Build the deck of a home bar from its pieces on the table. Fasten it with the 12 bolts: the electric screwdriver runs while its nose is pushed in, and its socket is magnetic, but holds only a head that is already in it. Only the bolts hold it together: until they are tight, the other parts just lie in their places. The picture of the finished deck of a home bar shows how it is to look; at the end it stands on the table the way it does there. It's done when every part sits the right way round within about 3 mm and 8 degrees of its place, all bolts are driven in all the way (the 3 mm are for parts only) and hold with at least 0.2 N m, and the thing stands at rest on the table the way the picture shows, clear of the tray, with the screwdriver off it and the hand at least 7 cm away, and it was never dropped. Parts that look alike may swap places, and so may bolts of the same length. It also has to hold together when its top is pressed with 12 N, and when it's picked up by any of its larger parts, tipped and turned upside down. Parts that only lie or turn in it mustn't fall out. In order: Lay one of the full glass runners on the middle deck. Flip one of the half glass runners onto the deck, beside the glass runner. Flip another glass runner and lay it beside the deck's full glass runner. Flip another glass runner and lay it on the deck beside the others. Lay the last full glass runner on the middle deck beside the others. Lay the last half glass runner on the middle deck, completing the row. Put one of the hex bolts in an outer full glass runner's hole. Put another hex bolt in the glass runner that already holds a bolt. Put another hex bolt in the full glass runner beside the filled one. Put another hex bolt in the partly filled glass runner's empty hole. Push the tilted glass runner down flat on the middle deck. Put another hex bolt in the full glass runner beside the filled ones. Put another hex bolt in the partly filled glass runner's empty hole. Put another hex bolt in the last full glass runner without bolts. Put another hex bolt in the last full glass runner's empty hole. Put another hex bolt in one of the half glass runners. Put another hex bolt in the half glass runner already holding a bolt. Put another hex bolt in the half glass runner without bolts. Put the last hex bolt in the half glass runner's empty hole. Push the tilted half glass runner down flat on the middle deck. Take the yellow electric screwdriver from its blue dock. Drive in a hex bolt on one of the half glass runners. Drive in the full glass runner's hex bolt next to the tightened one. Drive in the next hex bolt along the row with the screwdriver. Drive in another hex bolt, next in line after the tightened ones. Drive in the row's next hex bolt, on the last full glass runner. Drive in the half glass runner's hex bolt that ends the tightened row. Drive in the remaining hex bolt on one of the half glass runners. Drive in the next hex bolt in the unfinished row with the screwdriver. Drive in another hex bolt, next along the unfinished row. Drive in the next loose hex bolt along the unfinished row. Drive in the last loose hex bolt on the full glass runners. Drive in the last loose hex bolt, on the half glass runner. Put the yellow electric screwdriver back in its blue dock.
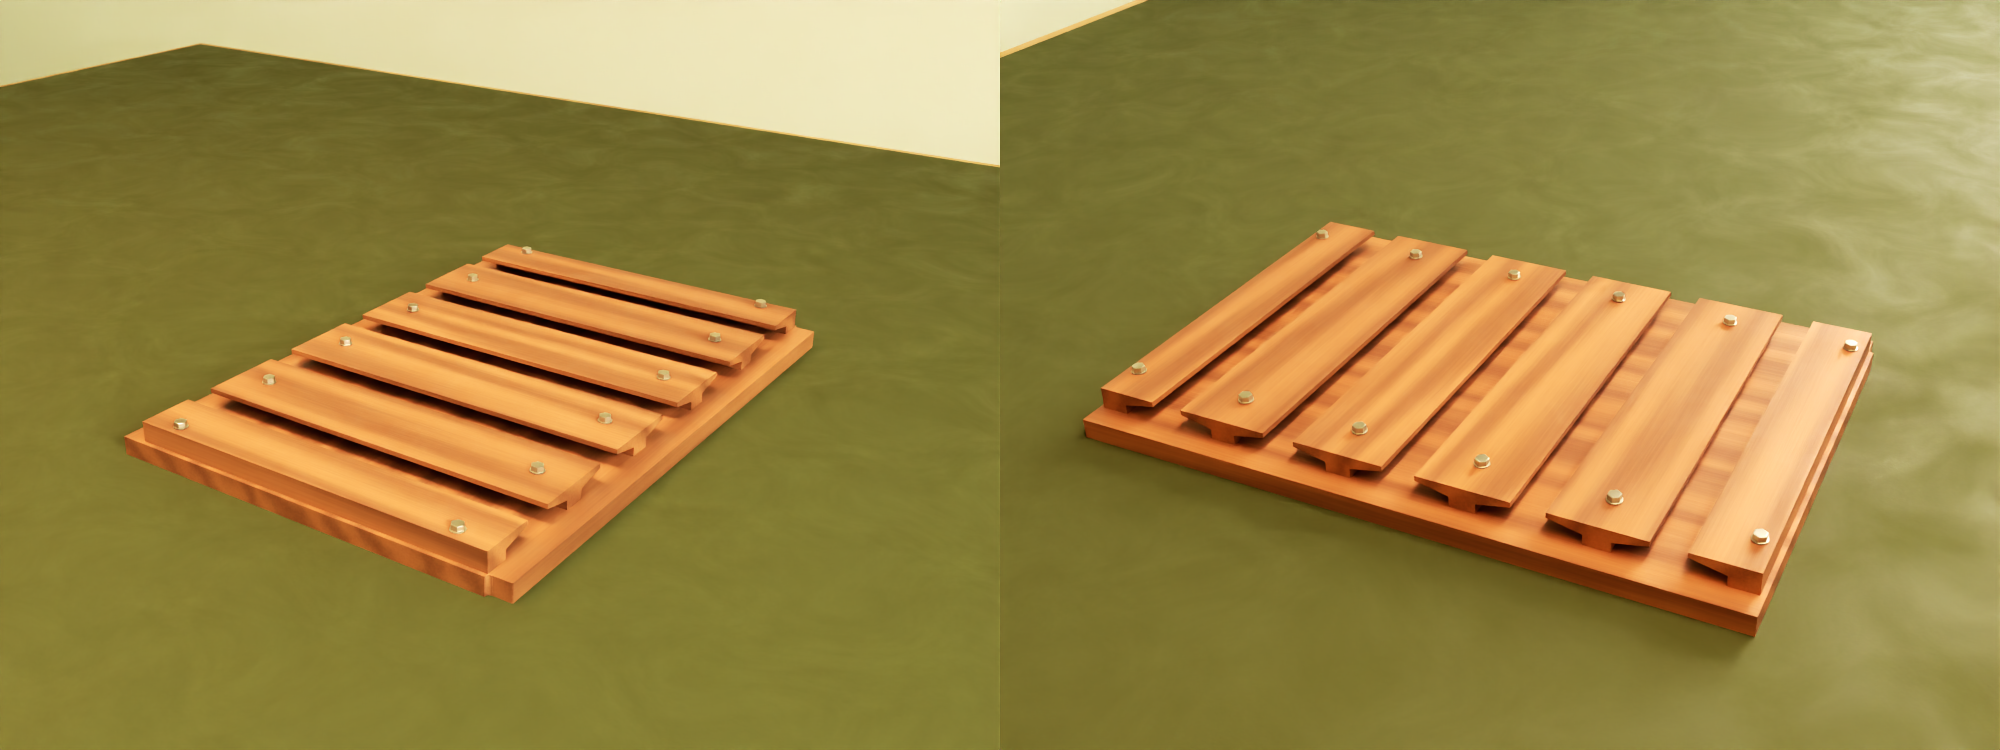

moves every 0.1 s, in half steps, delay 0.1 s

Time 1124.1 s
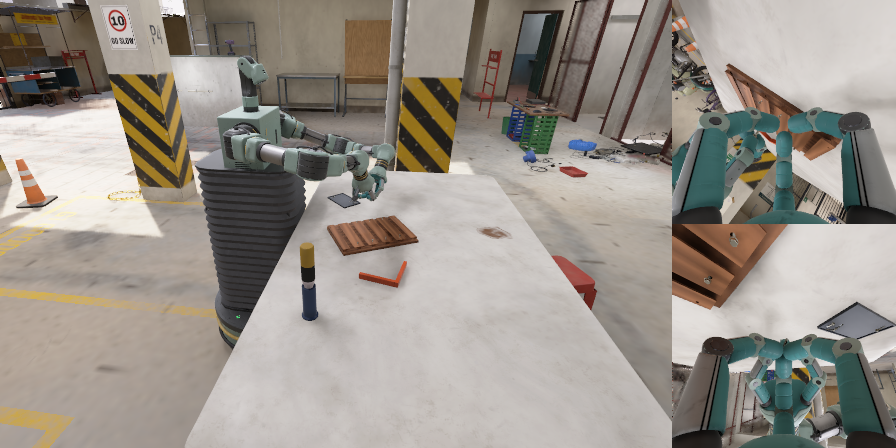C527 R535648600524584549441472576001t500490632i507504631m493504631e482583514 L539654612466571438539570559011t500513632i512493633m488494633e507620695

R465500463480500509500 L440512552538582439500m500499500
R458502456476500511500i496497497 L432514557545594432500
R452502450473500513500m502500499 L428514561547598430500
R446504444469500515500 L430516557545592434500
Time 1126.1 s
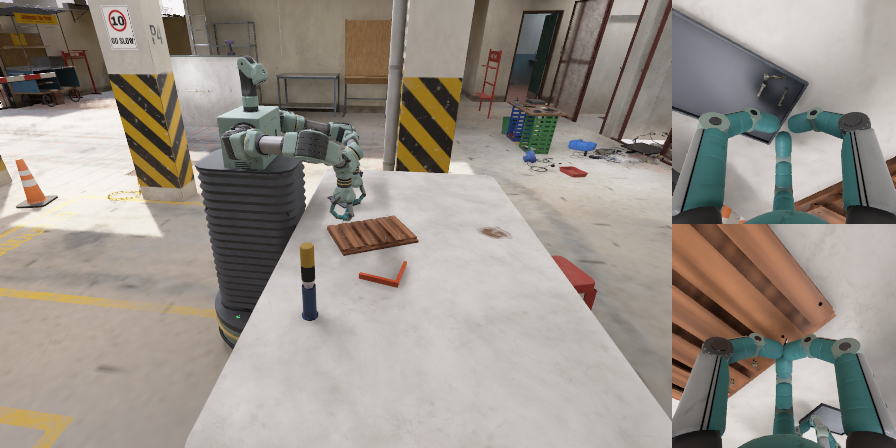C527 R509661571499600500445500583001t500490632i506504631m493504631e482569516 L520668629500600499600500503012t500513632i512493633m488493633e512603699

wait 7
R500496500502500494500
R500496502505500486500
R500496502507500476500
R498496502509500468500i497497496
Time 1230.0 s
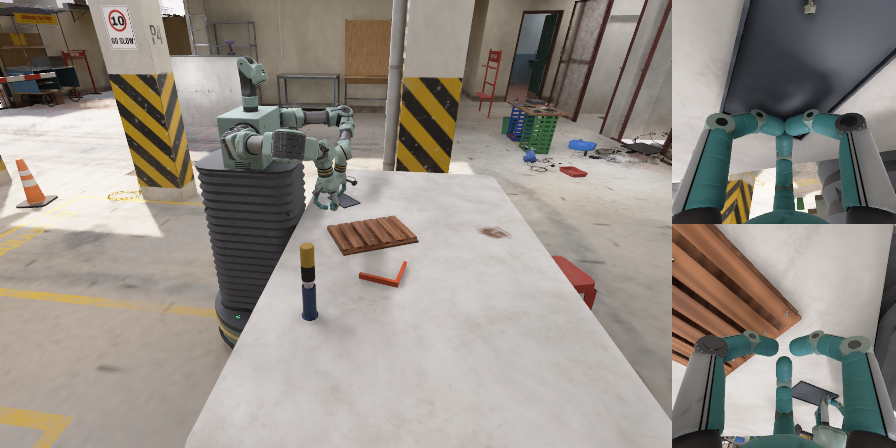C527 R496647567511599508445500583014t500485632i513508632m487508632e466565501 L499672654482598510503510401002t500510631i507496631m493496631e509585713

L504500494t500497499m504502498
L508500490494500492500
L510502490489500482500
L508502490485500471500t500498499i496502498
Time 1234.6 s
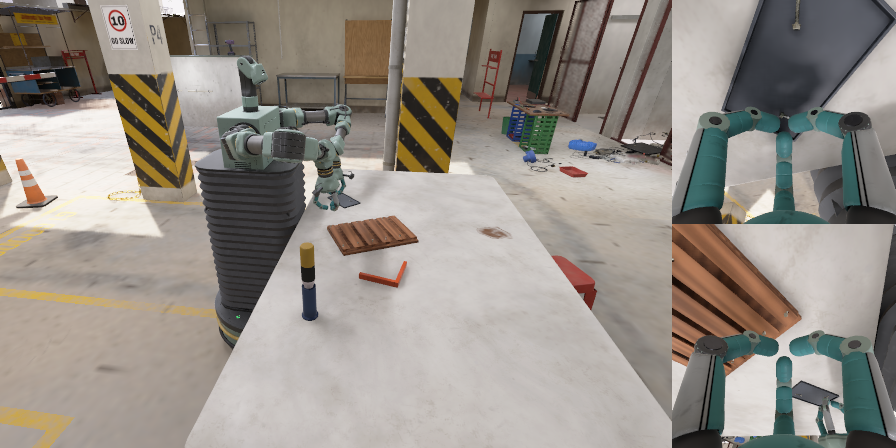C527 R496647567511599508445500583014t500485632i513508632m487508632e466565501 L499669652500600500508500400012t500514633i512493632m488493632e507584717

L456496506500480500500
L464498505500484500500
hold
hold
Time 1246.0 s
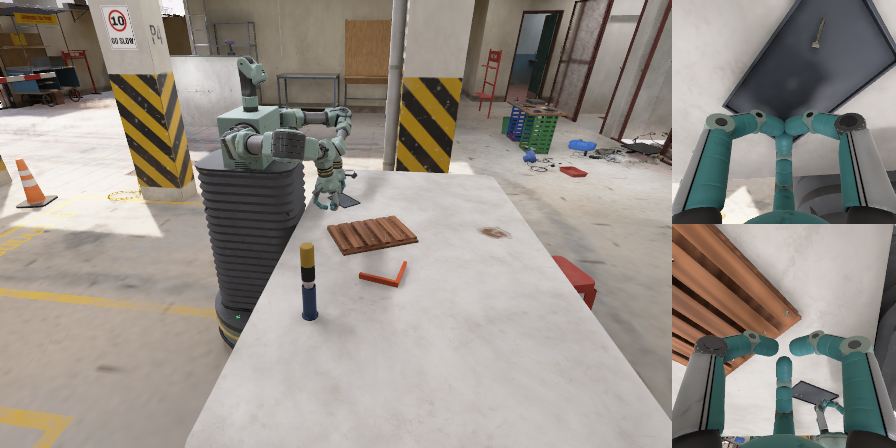C527 R496647567511599508445500583014t500485632i513508632m487508632e466565501 L502669651500600500528500404002t500510631i507496631m493496631e508587717

L549484416500484500500
L560486396500480498500
L568488385500476498500
L571492381500476498500
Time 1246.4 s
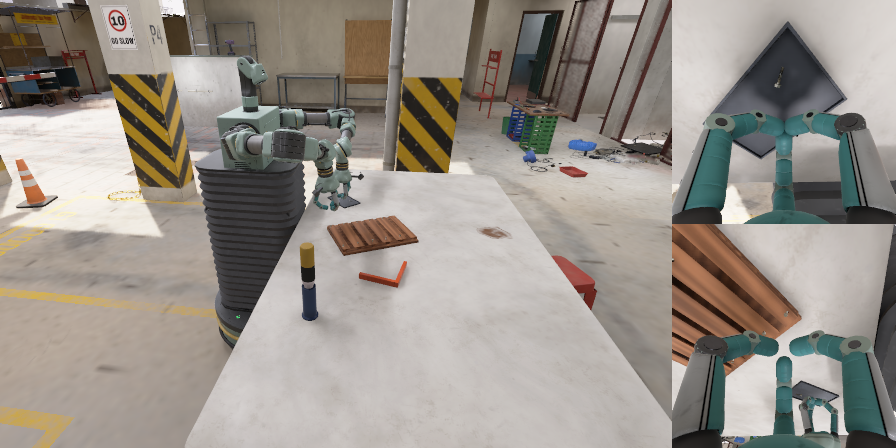C527 R496647567511599508445500583014t500485632i513508632m487508632e466565501 L511667636500600501537501407002t500510631i507496631m493496631e513587703

L570496385498476500500
L566500396498478500500
L553508416498482500500
L540518435498486498500
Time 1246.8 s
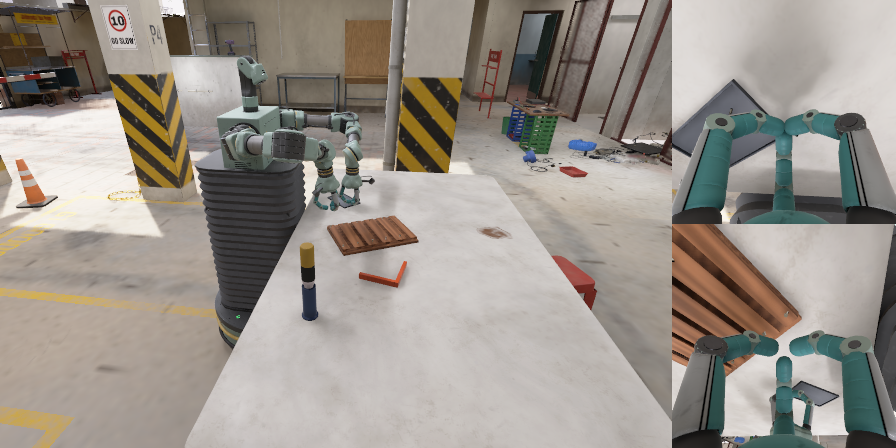C527 R496647567511599508445500583014t500485632i513508632m487508632e466565501 L521667621499600501547501412002t500510631i507496631m493496631e515588690

L524524461
L513528478500494498500
L506522494
L502516500t500498499i497501498m501501500
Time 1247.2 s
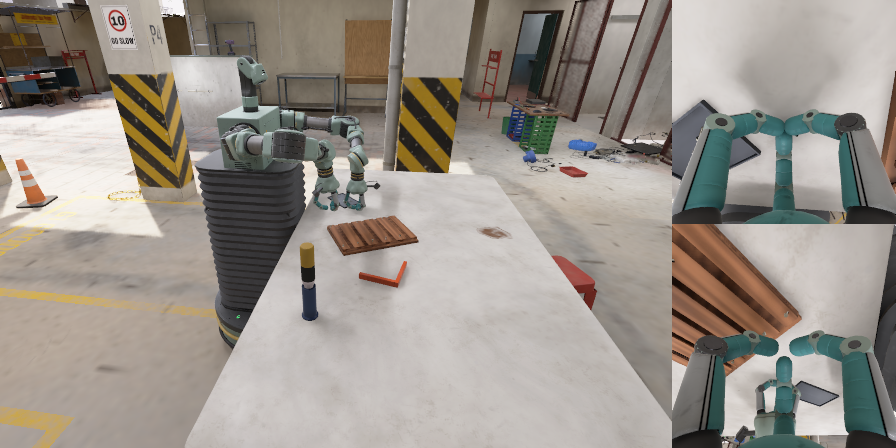C527 R496647567511599508445500583014t500485632i513508632m487508632e466565501 L525671614500600501551501414002t500510631i507496631m493496631e516591681

L500508502t500499500i499500500m501500500
Lt500501500i501500500m499500500
Lt500503500i502499500m498499500
L498496502i503499500m497499500
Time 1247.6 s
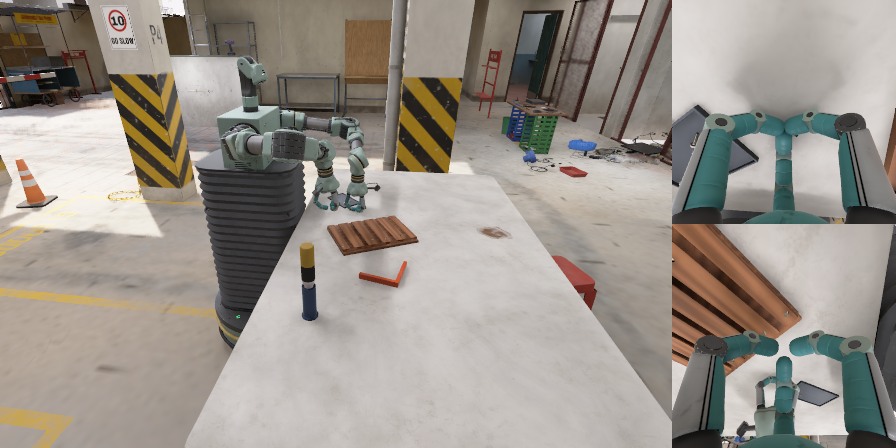C527 R496647567511599508445500583014t500485632i513508632m487508632e466565501 L525672614500600501552501414002t500510631i508496631m493496631e516592681

L498492502498502500500i503498500m497498500
L498488502498506500500t500501501i502499501m497498501
L496486504496524500500t500501501i502499501
L492486508494548500500t500501501m498499501
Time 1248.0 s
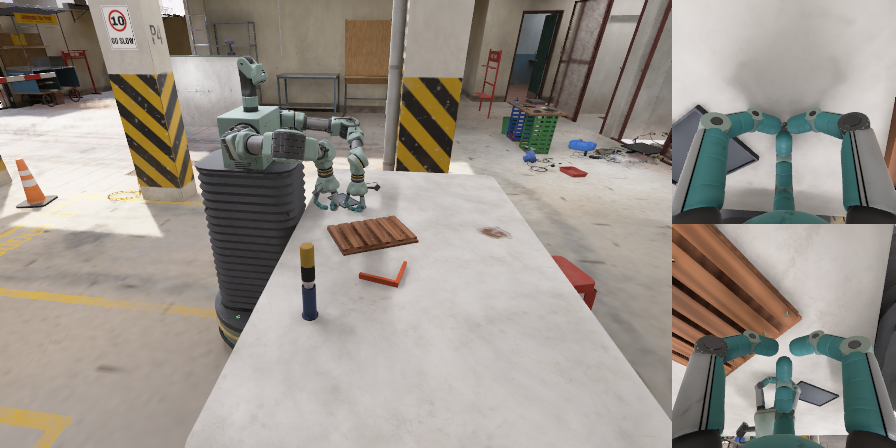C527 R496647567511599508445500583014t500485632i513508632m487508632e466565501 L525672614500600500550500414009t500513632i510494631m489494631e516592681

L485490513490578500500i501499501m499499501
L483492517486602499500t500501500
L481494521482618499500
L481494521482622501500
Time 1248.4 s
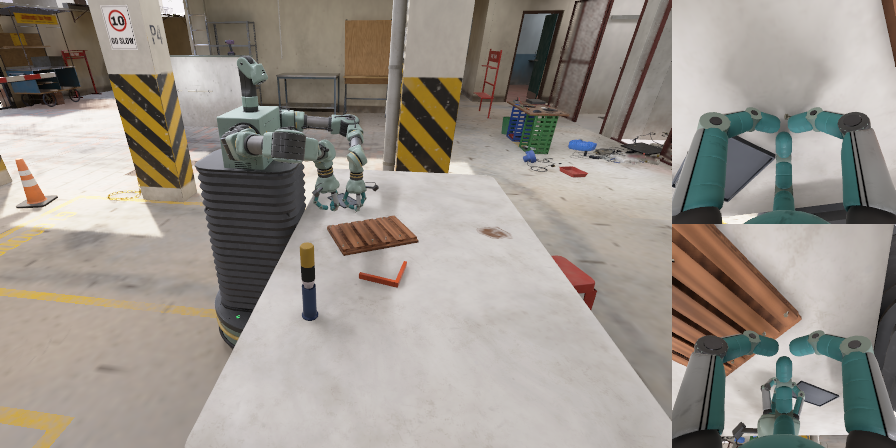C527 R496647567511599508445499583014t500485632i513508632m487508632e466565501 L523670616499600495513495401011t500514632i511493632m488493632e516590684

L483496519484608501500
L485496513488586500500
L490498510492556500500
hold
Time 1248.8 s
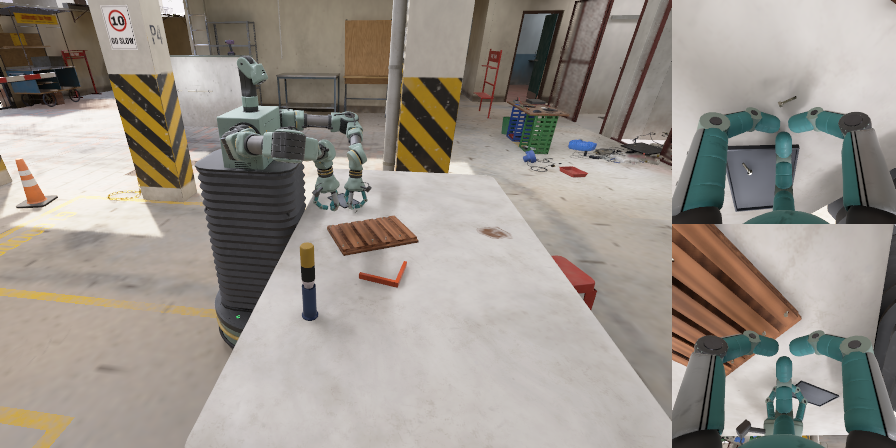C527 R496647567511599508445500583014t500485632i513508632m487508632e466565501 L521670618495599489460488409012t500514632i511493632m488493632e515588690

hold
hold
hold
hold
hold
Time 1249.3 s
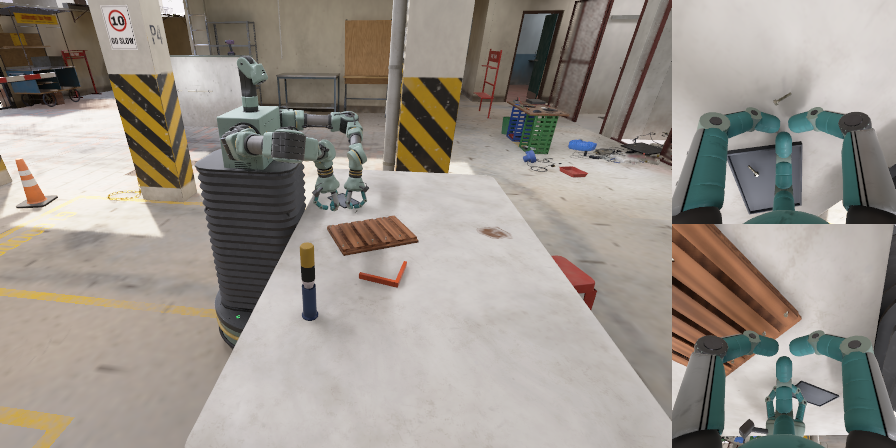C527 R496647567511599508445500583014t500485632i513508632m487508632e466565501 L520670618494599488452486413012t500514632i511493632m488493632e515587691

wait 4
L500496496
L503496482
L507496464500502500500
L510498452
L512502450
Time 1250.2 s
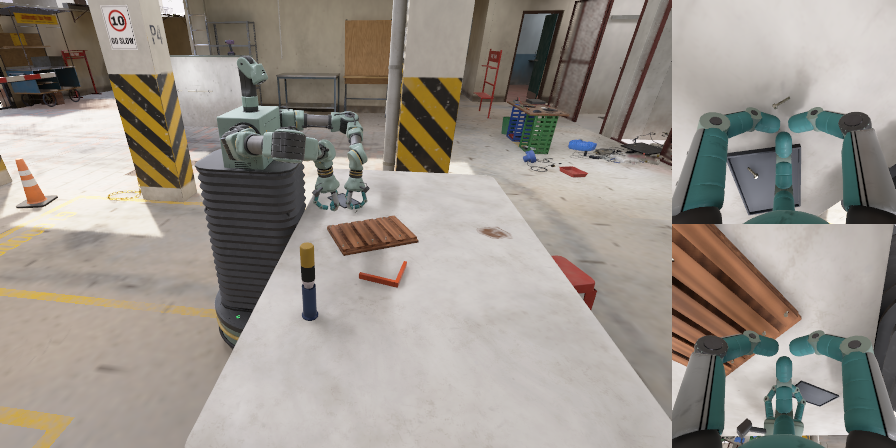C527 R496647567511599508445500583014t500485632i513508632m487508632e466565501 L521670616493599488452486413012t500514632i511493632m488493632e516588689

L507508464
L503514480
L498514494
L498512500498500500500
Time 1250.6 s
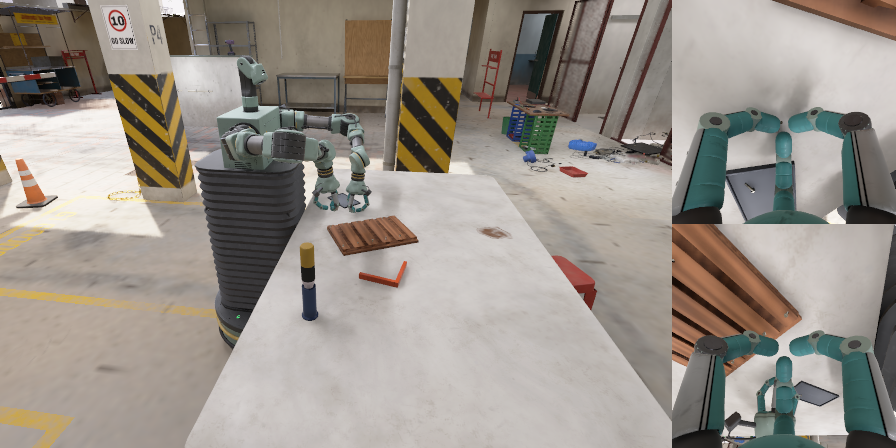C527 R496647567511599508445499583014t500485632i513508632m487508632e466565501 L523671609493599488451486414012t500514632i511493632m488493632e516589682

L498508502
hold
L498502502
hold
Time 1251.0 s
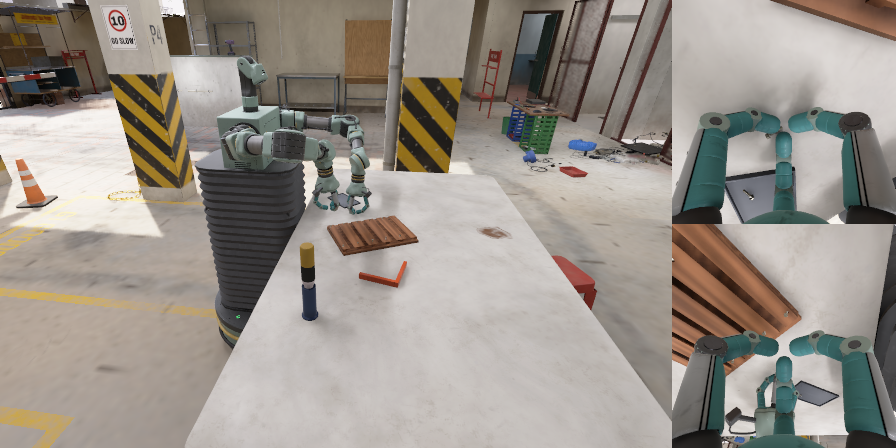C527 R496647567511599508444500583014t500485632i513508632m487508632e466565501 L523673609493599488451486414011t500514632i511493632m488493632e516590682

L498502502500498500500t500498499i498502499m502502499
L496502502t500496498i496503497m504503497
Lt500495497i494504496m506504496
L496500502500502500500t500497499i497502499m503502499
L498498502500500500500t500497499i497502499m503502499
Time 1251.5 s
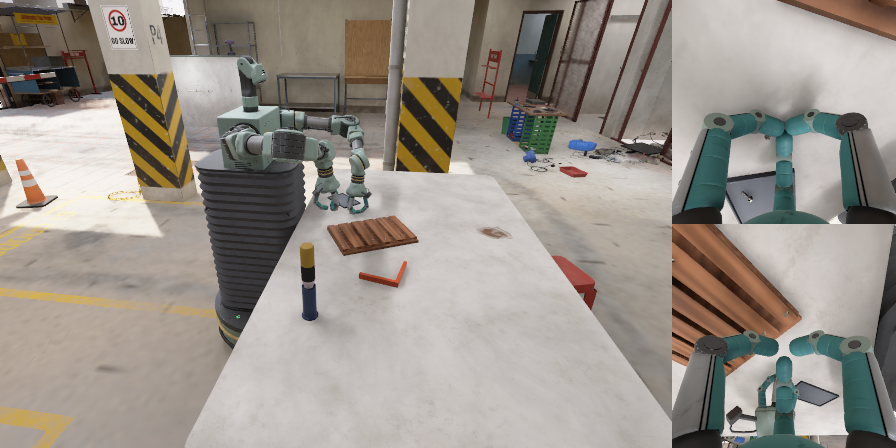C527 R496647567511599508445499583014t500485632i513508632m487508632e466565501 L522673609493599488452486413002t500510630i507496629m492496629e516590682

Lt500500501i499500501m501500501
L498498502500498500500t500499500i498500500m502500500
hold
hold
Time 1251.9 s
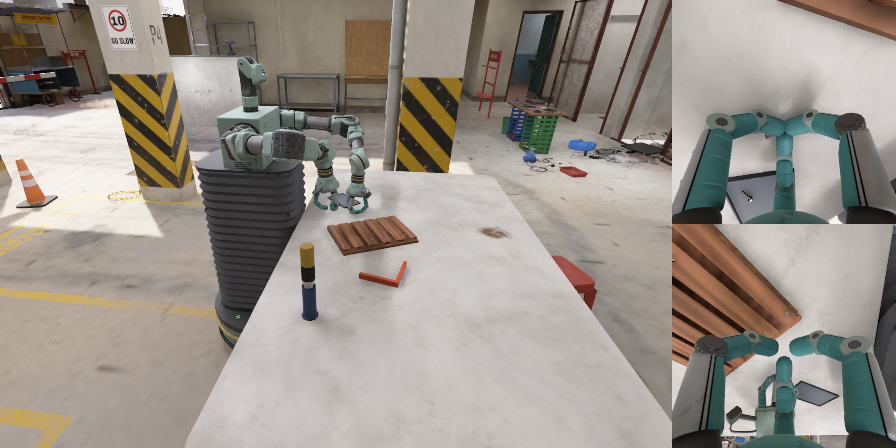C527 R496647567511599508445500583014t500485632i513508632m487508632e466565501 L522673609493599488452486413001t500509631i507497630m492496630e516590682

hold
Lt500499500
hold
Li498501499m502501499
Lt500498499
hold
Li497501499
hold
hold
Lm503501499
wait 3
L498498502
L498494502
L498480502500498500500
L498466504500496500500
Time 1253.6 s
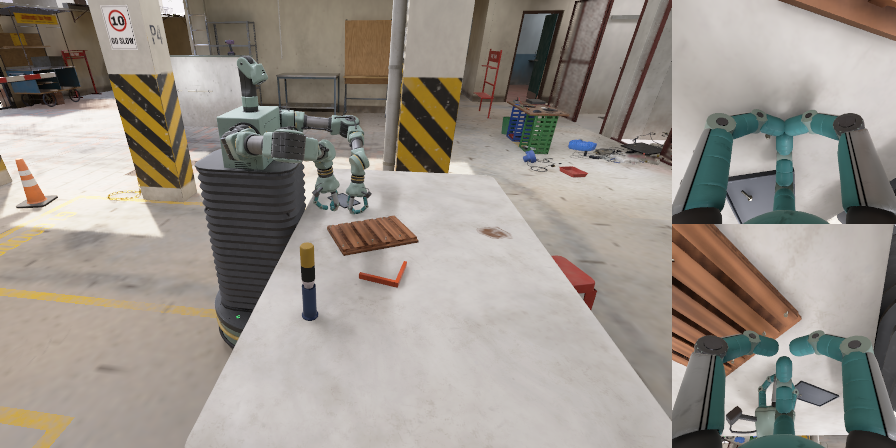C527 R496647567511599508445500583014t500485632i513508632m487508632e466565501 L522673609493599488452486413000t500508631i507497631m493496631e516590682

L502448502498486504500
L504440502498472508500
L510442500495446516500
L512450498493424522500
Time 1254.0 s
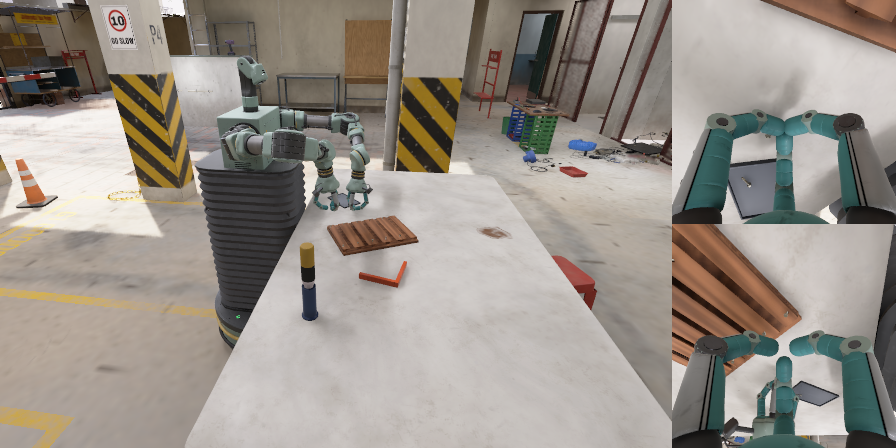C527 R496647567511599508445500583014t500485632i513508632m487508632e466565501 L523667610492599487457485411000t500508631i507497631m493496631e516587684

L516466497493402530500
L518476497493386536500
L520484495492378542500
L520486497494376546500
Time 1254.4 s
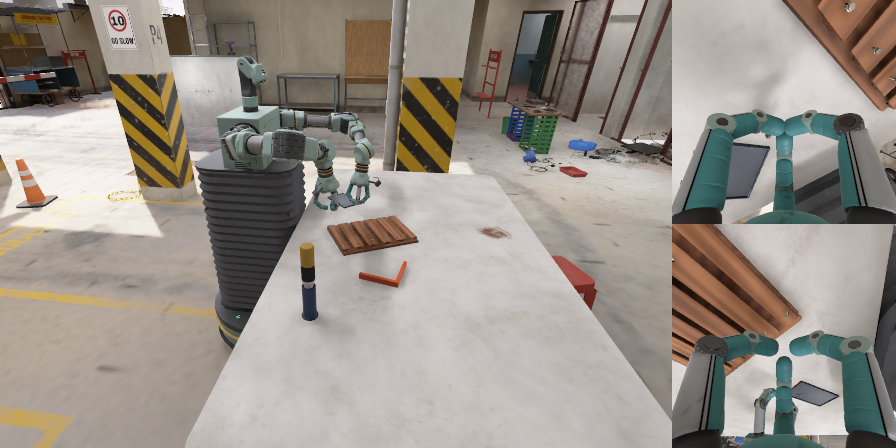C527 R496647567511599508445500583014t500485632i513508632m487508632e466565501 L525661609487597479502479402000t500508631i507497631m493496631e516588688

R506494508502500498500 L520488497496376552500
R517490519506500498500 L520488497498378556500
R537482533512500496500 L522488495500380560500
R556474548518498495500 L524488495504382564500
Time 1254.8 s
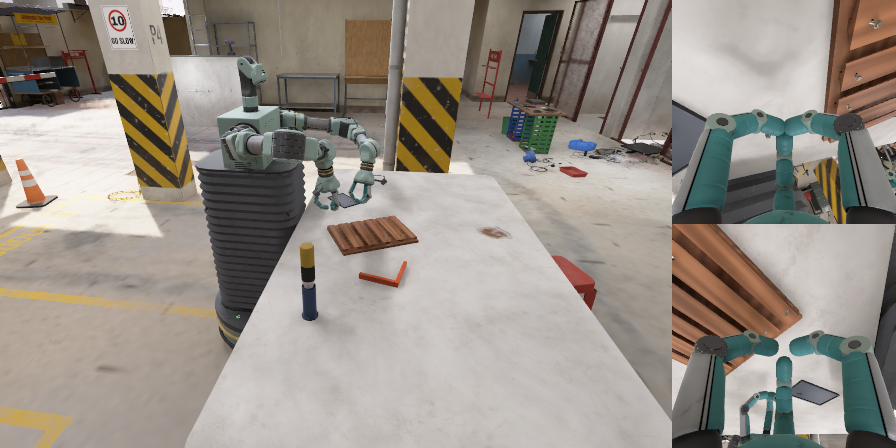C527 R497646568512599509445499583014t500485632i513508632m487508632e466565501 L528659608480592466565486426000t500508631i507497631m493496631e514595693

R576462563526498491500 L524488495505384568500
R587454575530498489500 L522488495507388572500
R595448584535498487500 L520488495507390576500
R599446586537500487500e535516529 L520488495509392578500
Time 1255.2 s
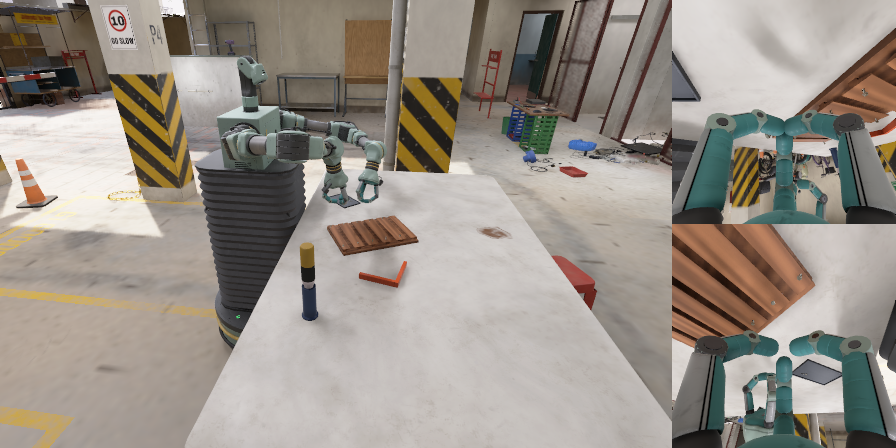C527 R507642576515597520444492582014t500485632i513508632m487508632e470566503 L532658606474585454596517477000t500508631i507497631m493496631e513601695

R601448586537500487500 L520488495511396582500
R601452584537500487500 L520488497515400587500
R595462582535498487500 L518488497513408585500
R587476577531498487500 L516490497513418577500
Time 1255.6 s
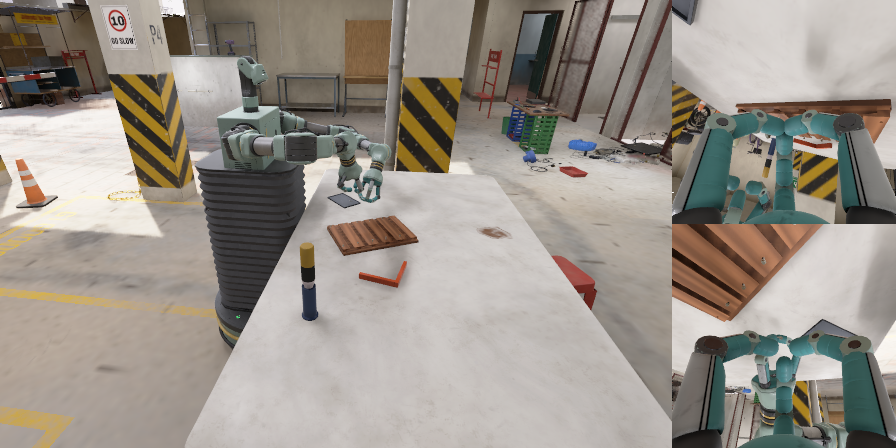C527 R522634589520591537443480579014t500485632i513508632m487508632e475568508 L535656605469575442578555530000t500508631i507497631m493496631e511606696

R571494569522500491500 L512492496510436562500
R556510558516500493500 L508492496508452546500
R536520543 L504494498505472528500
R523522531
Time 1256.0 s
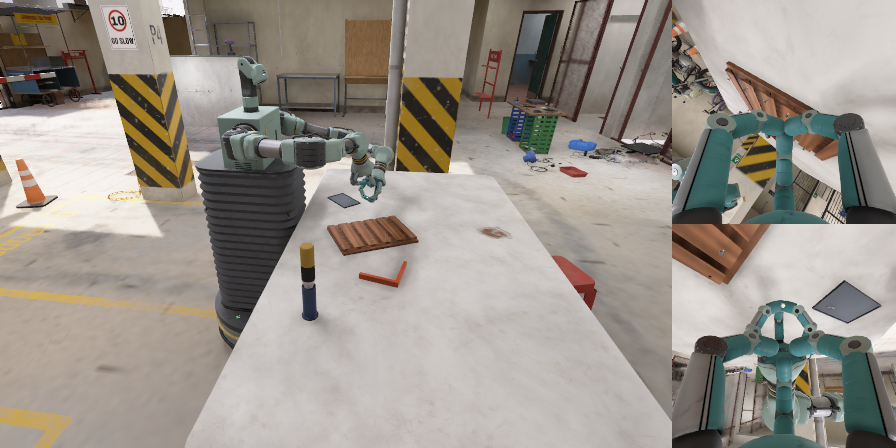C527 R535632601524584549441472576014t500485632i513508632m487508632e481574514 L537655604467567434537574556000t500508631i507497631m493496631e510609696

R511516518
hold
hold
hold
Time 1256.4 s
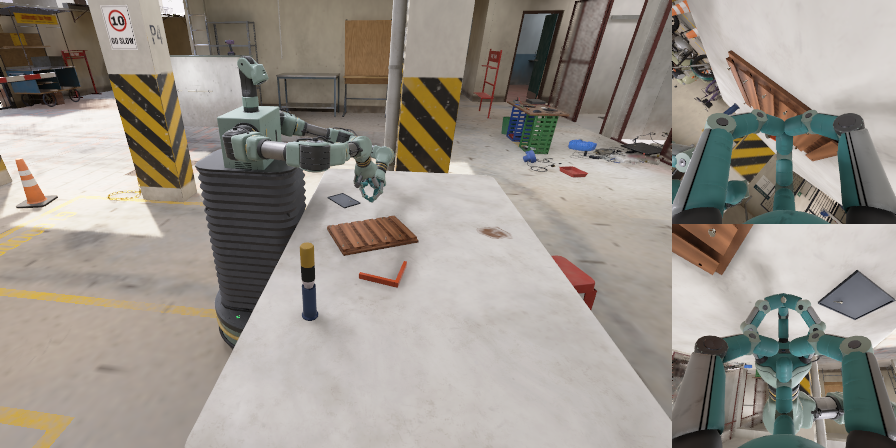C527 R538635605525582551441471575014t500485632i513508632m487508632e484577517 L538654604467566432529575559000t500508631i507497631m493496631e510610696

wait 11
R496498500
R494506496
R492518490
R489536484
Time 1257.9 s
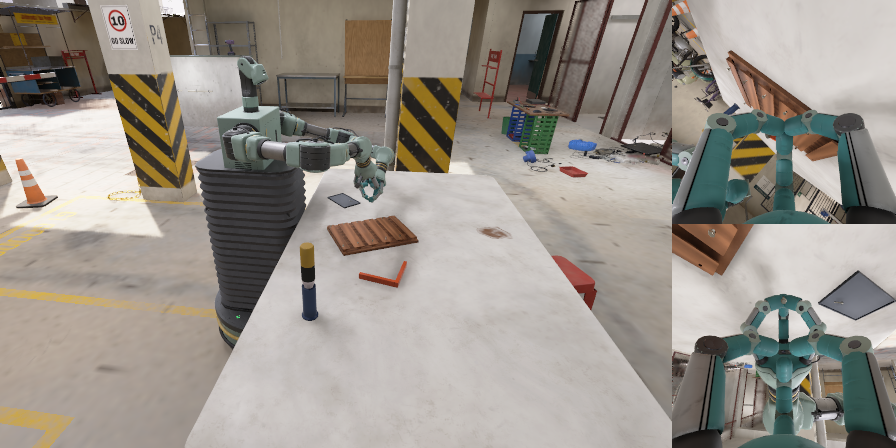C527 R538636604525582551441471575014t500485632i513508632m487508632e484577517 L538654604467566433529575559000t500508631i507497631m493496631e510610696

R489550480
R489558484
R494558490
R498550502e504530506
